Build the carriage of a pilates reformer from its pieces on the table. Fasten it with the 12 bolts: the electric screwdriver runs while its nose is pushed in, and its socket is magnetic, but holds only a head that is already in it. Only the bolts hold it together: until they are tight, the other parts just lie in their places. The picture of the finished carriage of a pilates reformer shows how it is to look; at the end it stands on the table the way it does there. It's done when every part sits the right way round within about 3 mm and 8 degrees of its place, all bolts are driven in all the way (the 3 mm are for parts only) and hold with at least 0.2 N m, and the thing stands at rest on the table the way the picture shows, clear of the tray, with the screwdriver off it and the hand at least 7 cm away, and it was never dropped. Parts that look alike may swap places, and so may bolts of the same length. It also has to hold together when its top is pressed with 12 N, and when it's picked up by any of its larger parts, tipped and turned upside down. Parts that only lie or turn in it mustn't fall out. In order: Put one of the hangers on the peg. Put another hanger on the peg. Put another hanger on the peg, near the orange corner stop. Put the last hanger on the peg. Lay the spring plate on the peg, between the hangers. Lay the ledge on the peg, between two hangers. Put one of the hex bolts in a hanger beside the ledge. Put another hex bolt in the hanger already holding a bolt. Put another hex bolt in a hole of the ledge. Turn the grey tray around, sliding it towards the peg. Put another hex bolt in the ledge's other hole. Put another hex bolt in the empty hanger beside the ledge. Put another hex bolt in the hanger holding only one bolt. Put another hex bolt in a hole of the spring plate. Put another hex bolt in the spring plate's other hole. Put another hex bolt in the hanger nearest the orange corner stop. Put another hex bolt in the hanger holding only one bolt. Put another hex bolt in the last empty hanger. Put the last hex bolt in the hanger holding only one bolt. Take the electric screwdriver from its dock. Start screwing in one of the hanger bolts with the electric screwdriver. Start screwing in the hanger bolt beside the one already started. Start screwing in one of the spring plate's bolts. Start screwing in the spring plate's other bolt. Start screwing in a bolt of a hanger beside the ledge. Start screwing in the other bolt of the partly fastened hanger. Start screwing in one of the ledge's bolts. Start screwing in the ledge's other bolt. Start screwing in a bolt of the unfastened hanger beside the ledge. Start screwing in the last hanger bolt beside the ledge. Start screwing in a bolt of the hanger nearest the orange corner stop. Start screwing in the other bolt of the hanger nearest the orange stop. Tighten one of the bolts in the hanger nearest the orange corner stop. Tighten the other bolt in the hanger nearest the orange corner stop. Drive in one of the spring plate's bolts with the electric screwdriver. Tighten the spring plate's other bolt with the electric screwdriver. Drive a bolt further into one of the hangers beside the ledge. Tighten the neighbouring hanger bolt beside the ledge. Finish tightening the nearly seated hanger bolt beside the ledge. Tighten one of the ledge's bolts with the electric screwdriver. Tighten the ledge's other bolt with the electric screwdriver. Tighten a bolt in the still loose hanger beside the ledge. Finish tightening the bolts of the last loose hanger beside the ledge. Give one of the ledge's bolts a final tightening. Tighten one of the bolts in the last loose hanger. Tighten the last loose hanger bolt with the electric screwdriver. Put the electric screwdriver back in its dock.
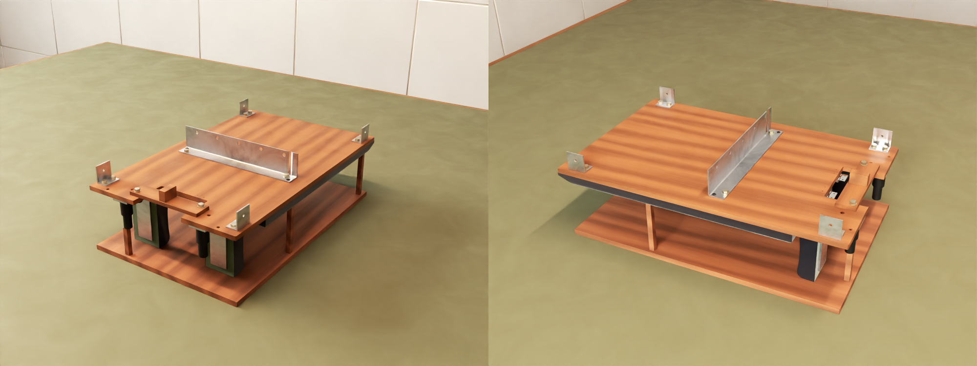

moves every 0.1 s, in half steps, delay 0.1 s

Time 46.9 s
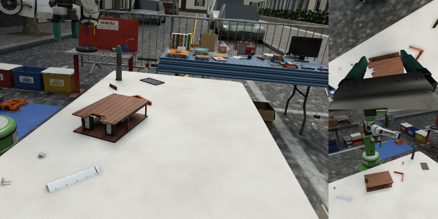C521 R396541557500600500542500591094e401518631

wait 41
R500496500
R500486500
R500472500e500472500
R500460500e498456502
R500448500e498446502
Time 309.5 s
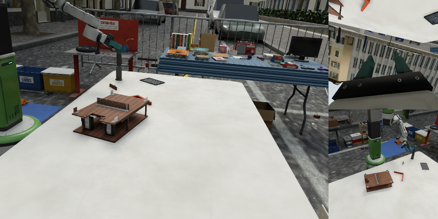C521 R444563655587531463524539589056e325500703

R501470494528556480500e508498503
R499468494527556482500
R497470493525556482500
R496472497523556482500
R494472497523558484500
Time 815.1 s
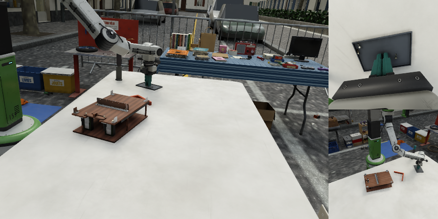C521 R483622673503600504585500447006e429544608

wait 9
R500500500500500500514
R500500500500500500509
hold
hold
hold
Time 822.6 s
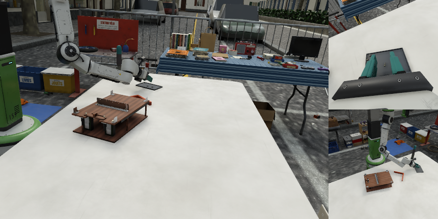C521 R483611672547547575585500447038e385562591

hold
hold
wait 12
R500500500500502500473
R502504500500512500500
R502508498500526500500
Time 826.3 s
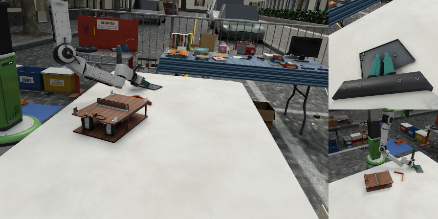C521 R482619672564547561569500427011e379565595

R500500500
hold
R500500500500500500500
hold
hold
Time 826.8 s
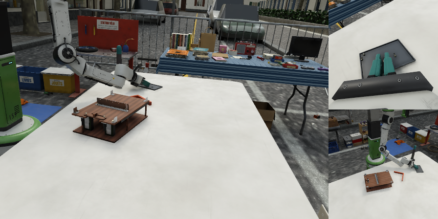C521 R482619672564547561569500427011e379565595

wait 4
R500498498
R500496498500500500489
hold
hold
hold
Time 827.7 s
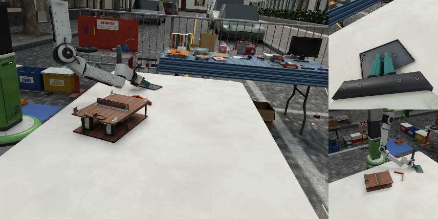C521 R482619672564547561569500427007e379565594

hold
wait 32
R500494500
R498486498
R497474493500500502500
R496464487501500506500
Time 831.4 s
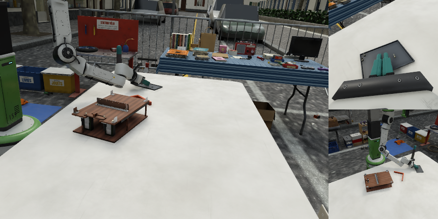C521 R482618672564547561569500427006e379564593

R491460470502500514500
R483464446500502522500
R477472425498506532500
R471480410497508538500e477484457
R470484403495510542500
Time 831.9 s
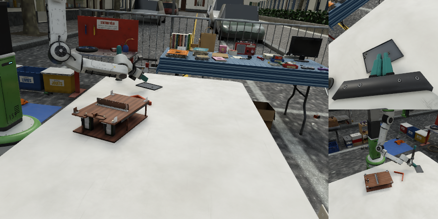C521 R479609661557557559566511425006e375561584

R470486403495512542500
R470486403493514541500e497476457
R468486403491516541500
R468484401489520541500e503474460
R471482400489522541500
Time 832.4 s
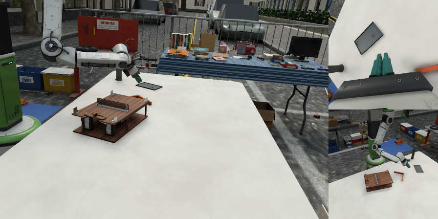C521 R470605635539578549548528417006e372555572

R473482400487524540500
R473480400483524538500e515468458
R468480401482526535500
R466482403482530535500
R468482401480532535500
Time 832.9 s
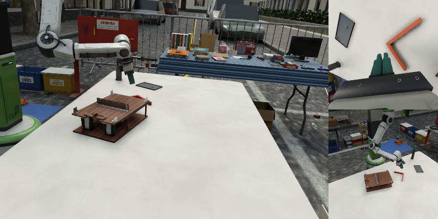C521 R462600607518593531516528405006e374547561

R471480400476532532500e518464465
R471480400474532530500
R470480401473534530500
R472480404473534526500
R473480410474532522500e516450464
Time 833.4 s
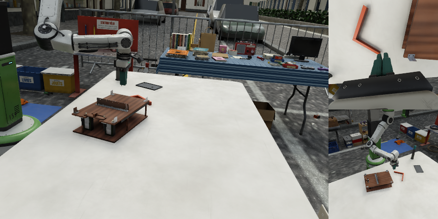C521 R454595580495600507480506402006e377537551

R478484427479526517500
R484490451483518513500e515460474
R492494476491510507500
R497496491
R500498498500500500500
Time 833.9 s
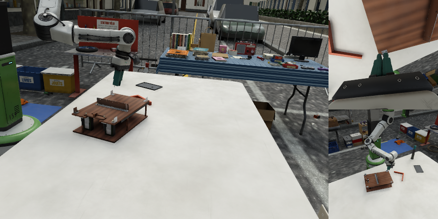C521 R449591564481598493461486409006e381527544

R500500500
hold
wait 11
R500500500
R500504500
R500508500
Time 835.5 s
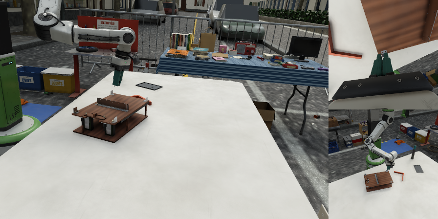C521 R449591563481598493461486409006e381527544

R498508500
R498508500
R500510500
R500510500
R498508500
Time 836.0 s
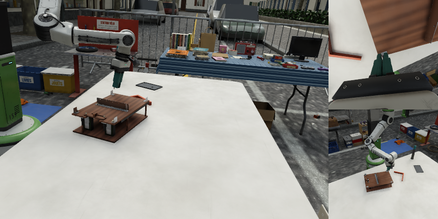C521 R449594563481598493461486409006e380528545

R498508500
R498510500
R498510500
R498508500
R498508502
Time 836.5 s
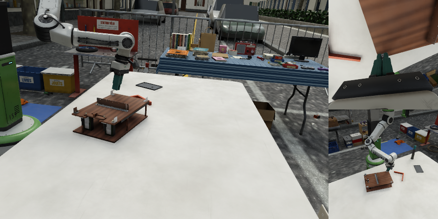C521 R448597563481598493461486409006e380529545

R498510502
R500510500
R500510500
R498508500
R498506500
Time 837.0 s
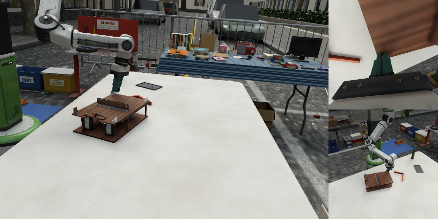C521 R448599563481598493461486409006e380529546

R500506502
R500506502
hold
R500502500
R500504500
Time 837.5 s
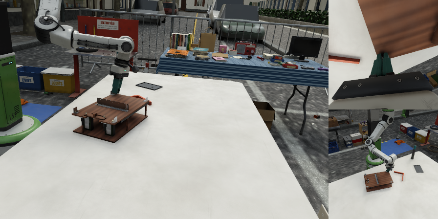C521 R448601563481598493461486409006e380530546

R500504500
R500502500
R500502500
hold
hold
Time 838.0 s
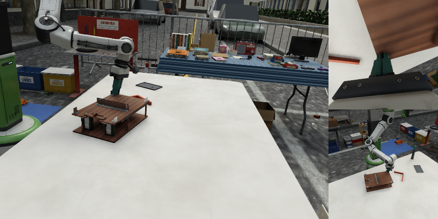C521 R448602563481598493461486409006e380530546

hold
hold
hold
hold
hold
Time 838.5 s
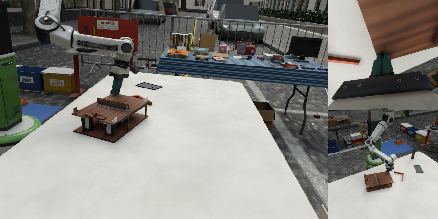C521 R448602563481598493461486409006e380530546

hold
R502500500506500503500
R502500500511500506500
R502500498513500506500
R502500498513500504500
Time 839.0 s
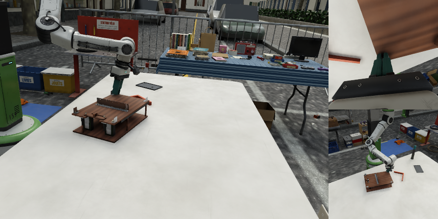C521 R448602564479598498461489409006e381530547

R502500500513500504500
R500500500511500504500
hold
hold
hold
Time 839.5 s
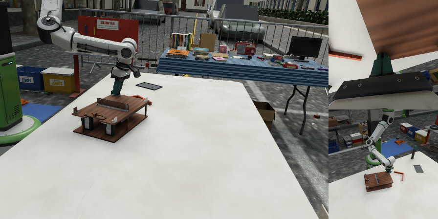C521 R448602563476597507461496408006e382531547

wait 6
R500500500500500500515
R500500500500500500506
hold
hold
hold
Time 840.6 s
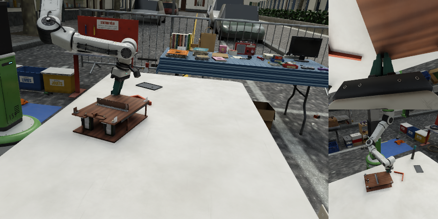C521 R449602563476597506461496408009e382531547

R500498500
hold
R500494500
R500488500500500500528
R500480498
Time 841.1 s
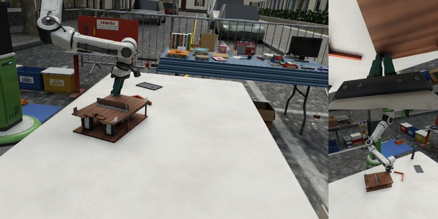C521 R449601563476597506461496408012e382530547

R500474498
R502466500
R504466501
R502472500
R500482498
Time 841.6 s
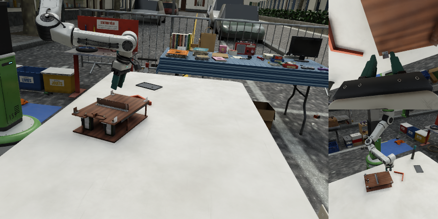C521 R449594563476597506461496408040e382527545

R500492498
hold
hold
hold
hold
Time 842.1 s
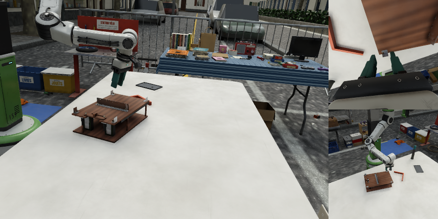C521 R449592563476597506461496408040e382526544

hold
hold
hold
hold
hold
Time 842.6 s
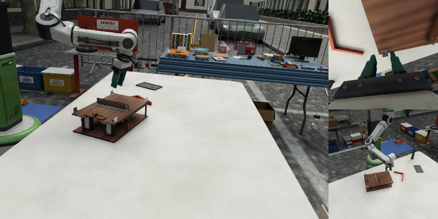C521 R449592563476597506461496408040e382526544

hold
hold
hold
hold
hold
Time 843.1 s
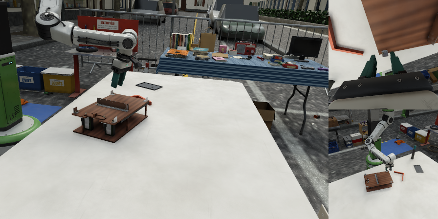C521 R449592563476597507461496408040e382526544

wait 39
R500496502
R500488502
R503482507500498498503
R509480520501494494500
R516486537502488486500
R525498557504482478500
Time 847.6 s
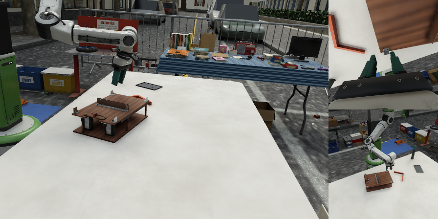C521 R450590564477597506462497408040e383526544

R530510574505478472503
R534520585504476468495
R535524589506474467500
R535526589506474467500
R536526587506474467505
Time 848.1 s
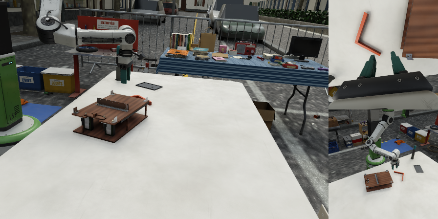C521 R458592585502600508483508402043e381532548

R535524589506472465500
R535522589508470465500e493536529
R535522589508472465500
R533520591508472465500
R533518593508470465500
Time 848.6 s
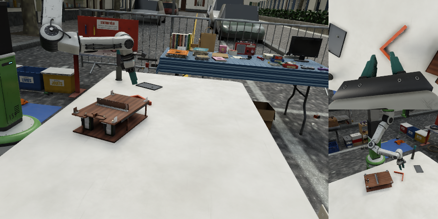C521 R468599609529594517513514402038e380541555

R535518593508470467500
R535520593510472467500
R535520593510472465500e508526534
R533520591510470465500
R533522591512470466500
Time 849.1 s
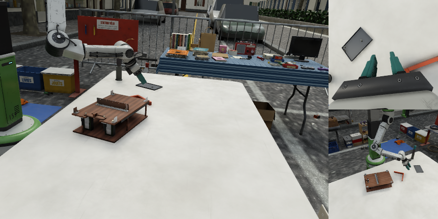C521 R477604632548581533540513409038e383547563

R531522593514470466500
R527520590514472466500
R524518581513474470500
R522516571511478473500
R522512550508484479500
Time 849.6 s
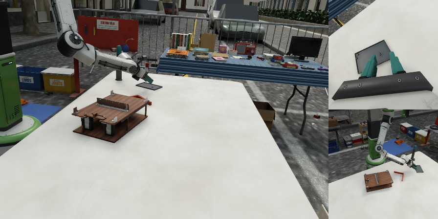C521 R485609659558557558568505427038e399546569

R516508535507488485500
R511502518
hold
hold
hold
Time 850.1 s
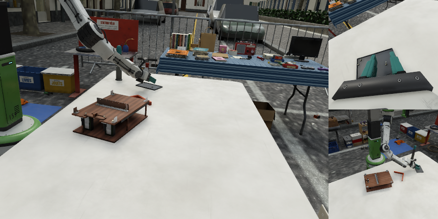C521 R489611668558547566575500434038e418537572

hold
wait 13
R500500500500500498472
R500504500502498498500
R500508502502496500500
R504508501500496500500
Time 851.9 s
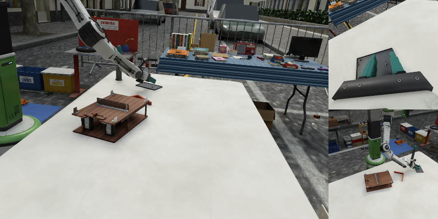C521 R489612668558547567576500435038e419536572

R502508500
R502508500
R500510500
R500510500
R500508500
